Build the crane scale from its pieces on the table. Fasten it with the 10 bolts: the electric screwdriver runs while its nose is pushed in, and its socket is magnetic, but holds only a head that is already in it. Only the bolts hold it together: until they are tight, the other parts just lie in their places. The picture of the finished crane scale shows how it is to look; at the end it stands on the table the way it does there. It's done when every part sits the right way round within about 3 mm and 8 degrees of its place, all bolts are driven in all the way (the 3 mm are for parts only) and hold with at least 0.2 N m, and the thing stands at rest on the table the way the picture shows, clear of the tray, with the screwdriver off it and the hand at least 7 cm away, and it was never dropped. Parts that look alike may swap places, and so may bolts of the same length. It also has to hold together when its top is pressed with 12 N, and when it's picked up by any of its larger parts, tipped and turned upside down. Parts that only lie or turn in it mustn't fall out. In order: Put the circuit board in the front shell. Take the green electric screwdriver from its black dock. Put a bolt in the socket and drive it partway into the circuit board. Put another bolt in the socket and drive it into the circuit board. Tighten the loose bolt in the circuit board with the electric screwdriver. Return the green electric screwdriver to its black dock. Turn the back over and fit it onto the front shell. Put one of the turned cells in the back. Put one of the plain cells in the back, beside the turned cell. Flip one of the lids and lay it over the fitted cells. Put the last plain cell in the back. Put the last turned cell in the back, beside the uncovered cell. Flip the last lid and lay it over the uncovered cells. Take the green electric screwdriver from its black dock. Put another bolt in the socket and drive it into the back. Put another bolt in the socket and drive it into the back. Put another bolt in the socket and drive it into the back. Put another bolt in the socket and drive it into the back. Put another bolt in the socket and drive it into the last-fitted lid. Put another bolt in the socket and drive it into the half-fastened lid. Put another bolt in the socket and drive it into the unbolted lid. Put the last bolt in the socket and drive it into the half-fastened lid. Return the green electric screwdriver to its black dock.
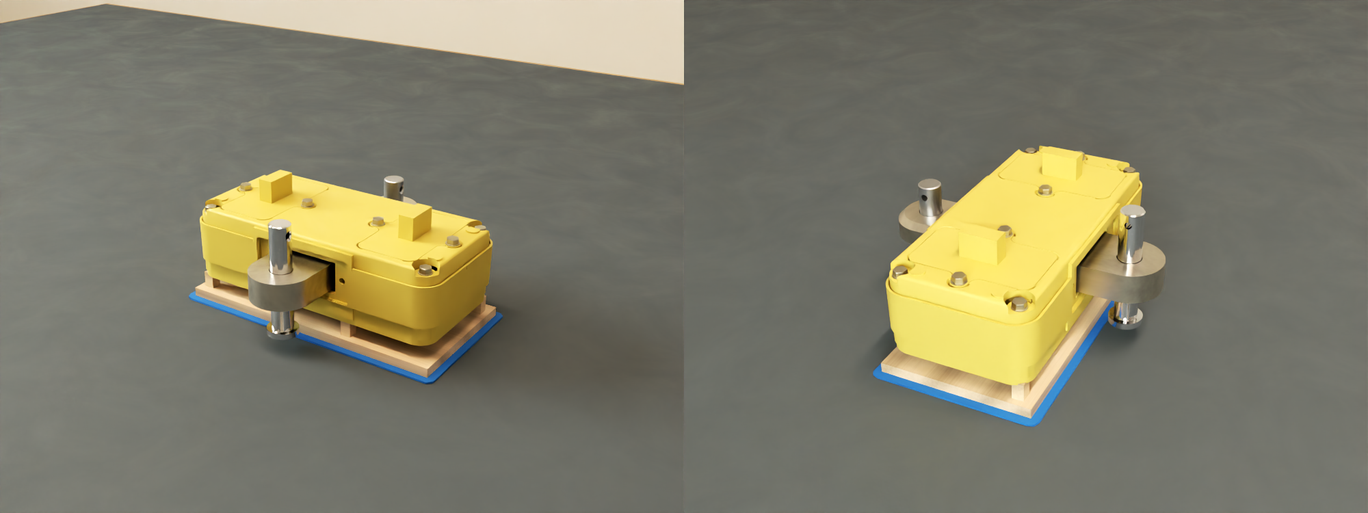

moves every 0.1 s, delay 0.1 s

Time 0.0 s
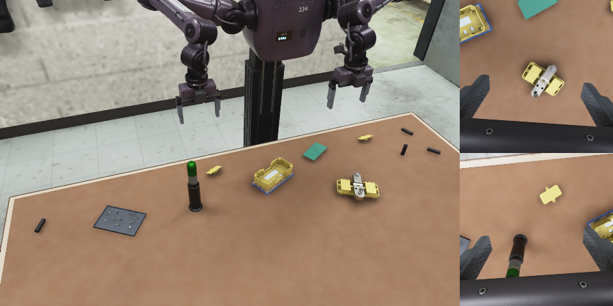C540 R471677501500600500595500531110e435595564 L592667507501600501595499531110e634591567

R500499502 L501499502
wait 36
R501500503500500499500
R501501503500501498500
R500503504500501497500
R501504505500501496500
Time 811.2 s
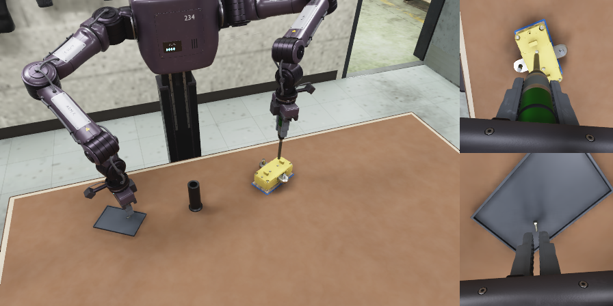C540 R413737452506600505440500580006e358635492 L540692500497600499531500405029e572601565

R500509502500497501500
R500509502500498500500
R500508501
R499505501
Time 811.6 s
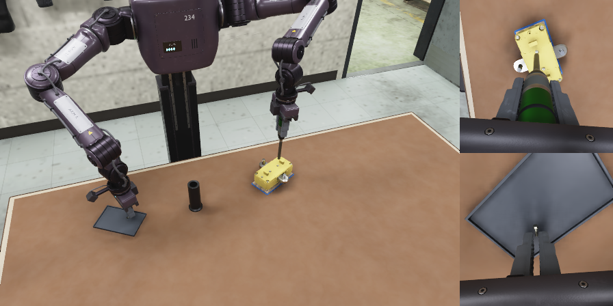C540 R413741452505600505437500578006e360636492 L540692500497600499531500405029e572601565

R499502501
hold
R499501501500499500494
hold
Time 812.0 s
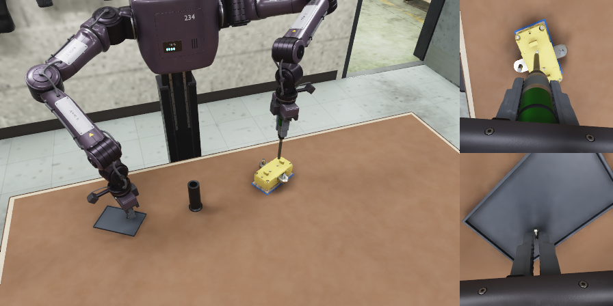C540 R413742452505600504437500578006e360637492 L540692501497600499531500405029e572601565

R499501501500500500500
hold
hold
hold
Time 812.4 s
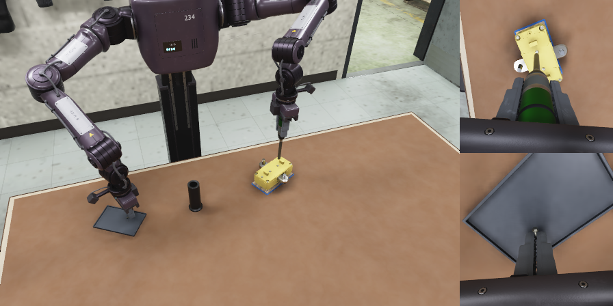C540 R413742452505600504437500577001e360637492 L540692501497600499531500405029e572601565

hold
hold
hold
hold
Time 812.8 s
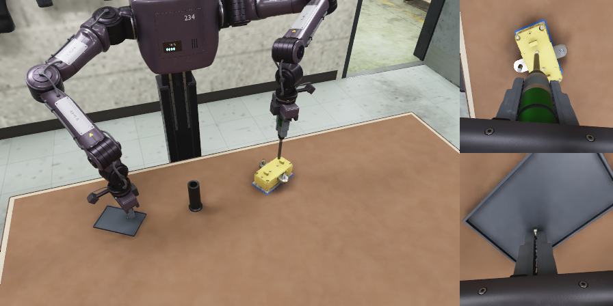C540 R413742452505600504437500577002e360637492 L540692501497600499531500405029e572601565

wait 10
R499500502
R498496502 L499498501500500502500
R498489502 L497498500498500505500
R502482502500497500500 L495499500497500509500
R507478505499493499500 L493499502496500513500
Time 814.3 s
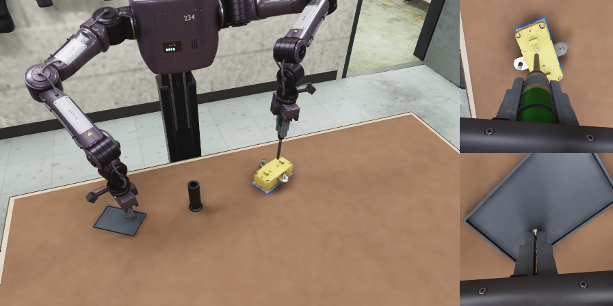C540 R412740452505600504437500577002e359636492 L540692500493600498531500405029e573602567

R515480510499484498500 L493499502495500515500
R524485515498474497500 L493499502495500515500
R530490519498467496500 L493499500495500515500
R532492521498464496500 L492499500495500516500
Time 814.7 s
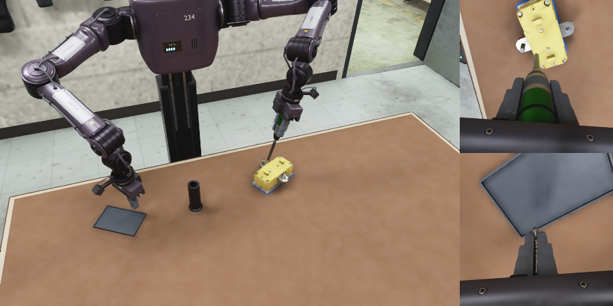C540 R419732456507600504420503560002e358633492 L536692500473596492531501405029e576607576

R533493522497463496500e514495492 L492499500495500516500
R533493523497463495500 L492501500495500515500
R533493523496463495500 L493502501495500515500
R531493523496463496500 L493502501495500515500
